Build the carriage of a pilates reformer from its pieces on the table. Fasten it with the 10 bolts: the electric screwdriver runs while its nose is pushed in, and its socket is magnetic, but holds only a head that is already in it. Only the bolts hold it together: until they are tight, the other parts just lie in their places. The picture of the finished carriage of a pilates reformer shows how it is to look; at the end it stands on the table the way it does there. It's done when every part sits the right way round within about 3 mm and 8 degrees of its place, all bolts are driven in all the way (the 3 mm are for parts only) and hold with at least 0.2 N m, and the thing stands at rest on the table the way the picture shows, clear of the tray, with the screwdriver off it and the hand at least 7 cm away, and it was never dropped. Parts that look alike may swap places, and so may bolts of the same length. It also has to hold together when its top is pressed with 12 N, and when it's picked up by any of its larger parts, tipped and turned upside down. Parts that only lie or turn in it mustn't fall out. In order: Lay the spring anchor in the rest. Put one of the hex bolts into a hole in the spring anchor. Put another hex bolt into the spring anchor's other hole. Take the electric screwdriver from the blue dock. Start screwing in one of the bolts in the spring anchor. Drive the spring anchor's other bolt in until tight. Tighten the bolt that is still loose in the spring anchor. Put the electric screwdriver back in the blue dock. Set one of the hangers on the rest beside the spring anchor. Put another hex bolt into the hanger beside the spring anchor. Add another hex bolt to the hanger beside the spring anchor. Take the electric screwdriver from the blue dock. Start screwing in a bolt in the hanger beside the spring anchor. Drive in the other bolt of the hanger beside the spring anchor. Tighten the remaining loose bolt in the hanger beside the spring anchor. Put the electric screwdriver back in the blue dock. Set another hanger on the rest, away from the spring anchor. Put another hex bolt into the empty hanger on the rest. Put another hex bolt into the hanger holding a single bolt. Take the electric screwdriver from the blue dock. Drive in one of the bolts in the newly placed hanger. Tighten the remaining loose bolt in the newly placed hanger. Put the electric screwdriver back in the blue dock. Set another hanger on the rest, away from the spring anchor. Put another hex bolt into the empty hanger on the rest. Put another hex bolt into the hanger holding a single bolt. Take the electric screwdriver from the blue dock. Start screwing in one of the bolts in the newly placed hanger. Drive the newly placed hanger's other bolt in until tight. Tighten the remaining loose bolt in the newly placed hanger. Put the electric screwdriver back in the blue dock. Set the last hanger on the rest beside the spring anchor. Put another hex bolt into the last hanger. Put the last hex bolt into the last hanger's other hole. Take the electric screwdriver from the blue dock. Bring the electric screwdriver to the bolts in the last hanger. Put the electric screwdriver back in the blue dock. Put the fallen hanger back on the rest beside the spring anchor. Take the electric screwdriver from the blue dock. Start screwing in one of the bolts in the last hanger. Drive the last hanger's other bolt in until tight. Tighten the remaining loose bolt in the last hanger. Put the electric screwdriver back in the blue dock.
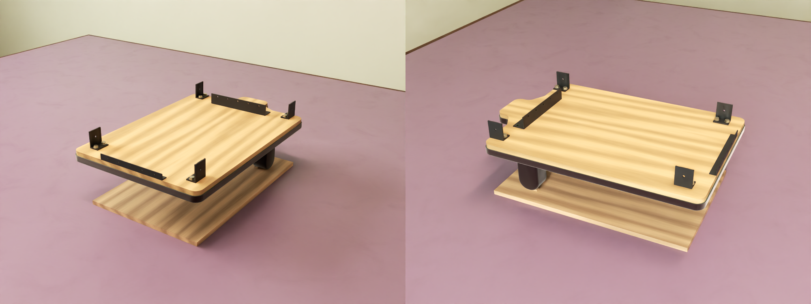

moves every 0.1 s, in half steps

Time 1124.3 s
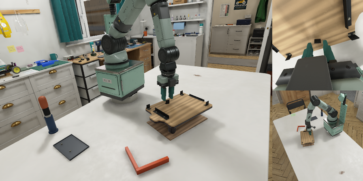C525 R531603444499600504406500465032e514469468

R500508498492518497500
R500504500496510500500
hold
hold
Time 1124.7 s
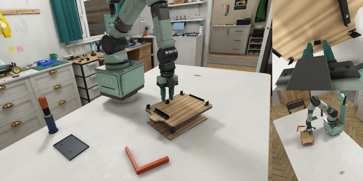C525 R531604443500600500404500473032e515470468

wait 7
R500506498
R500512498
R500516500
R502514500
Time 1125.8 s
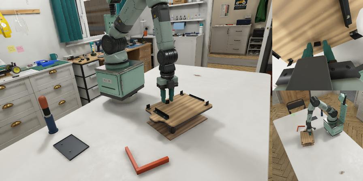C525 R531606443500600500404500473032e515471467

R502510498
R500508498
hold
R500502500500500500468
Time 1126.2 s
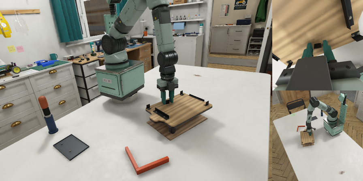C525 R531608443500600500404500473032e516473466

hold
hold
hold
hold
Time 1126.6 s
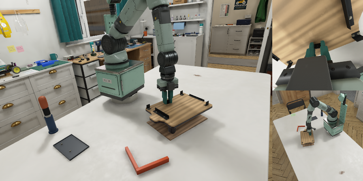C525 R531608443500600500404500473019e516473466

hold
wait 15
R501488486500498500500
R501472466500494500500
R502464438500488500500
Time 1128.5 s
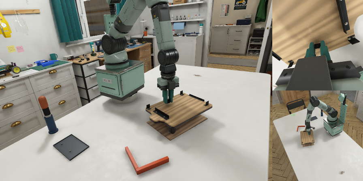C525 R531604438500600500405500470019e515471466

R500468418500484500500
R499474403500482500500
R500482400500482500500
R501490402500482500500
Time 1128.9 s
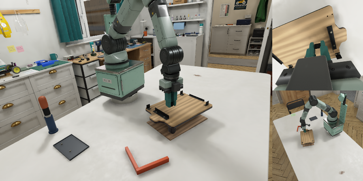C525 R531599418500600501409500458019e510472459

R501496404500482500500
R501504408500484500500
R498512413498484500500
R500518436498488500500
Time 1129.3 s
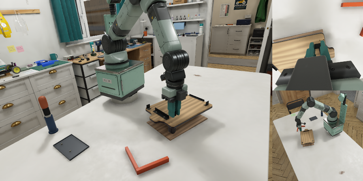C525 R531601399500600501415500447019e508480449

R500522456
R500516478500498500500
hold
R500500498
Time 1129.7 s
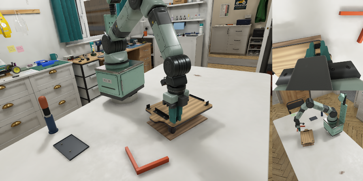C525 R531603395500600501416500446019e508484445

R500500500
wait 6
R498506504
R493510509
R491516513
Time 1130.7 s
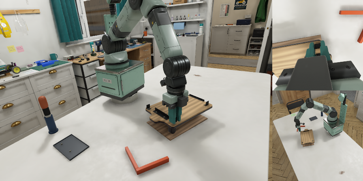C525 R530604396500600501416500446019e508485445

R489516515
R491516513
R493510511
R495508508
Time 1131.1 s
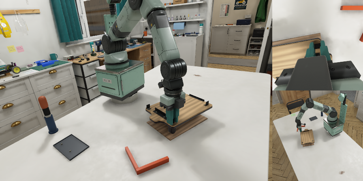C525 R528608399500600501416500446019e507485444

R498504504
R498502502
R500500502500500500515
R500500500500500500513
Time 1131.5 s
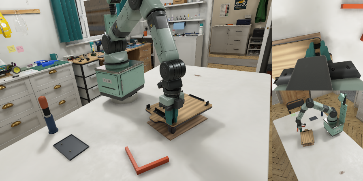C525 R528608399500600501416500446019e507485444

hold
hold
hold
R500494500
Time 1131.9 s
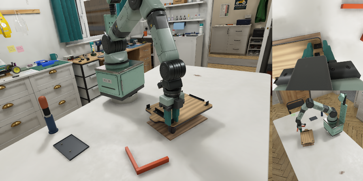C525 R528608399500600501416500446032e507485444

R500484500
R500470500
R500464500
R500474500
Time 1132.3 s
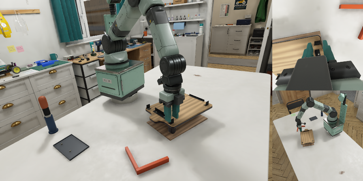C525 R528603399500600500416500446032e506481446

hold
hold
R500500500
Re490498495
hold
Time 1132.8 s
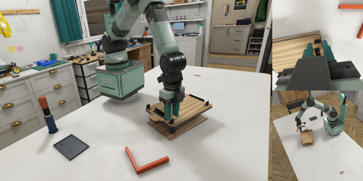C525 R528601399500600501416500446032e505480447

hold
hold
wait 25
R496498500500502500500
R484494498500510500500
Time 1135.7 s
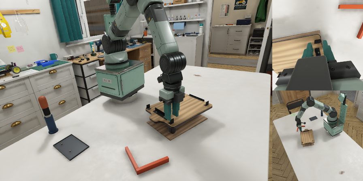C525 R528601399500600501416500446032e505480446

R470492497500522500500
R460494496500530500500
R454500498500536500480
R448502497500538500500
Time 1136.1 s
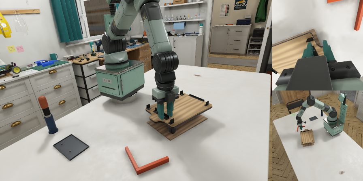C525 R520600399500600501407500464032e502478447

R446502497500538500500
R444502497500540500500
R446504499500540500500
R446506499500538500500
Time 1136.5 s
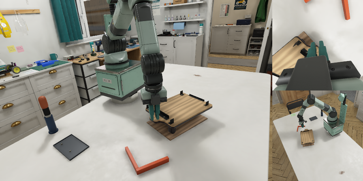C525 R509601399500600501400500492012e498477446

R446508501500538500500
R448508499500538500500
R450508499500538500500
R446508499500538500500
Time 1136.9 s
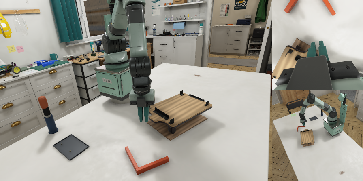C525 R497603399500600500402500521012e494476444

R450506501500538500500
R448508501500538500500
R446508501500538500500
R446508501500538500500
